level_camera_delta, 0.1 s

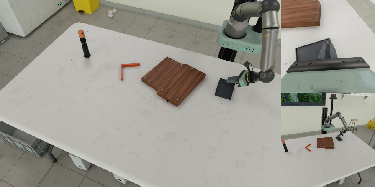R 513 1054 961, -60 65 48, 63 0 78, 12. Base. Camera 1849, -2 77 63, 100 3 0

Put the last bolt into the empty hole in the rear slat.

R490508508500500500500
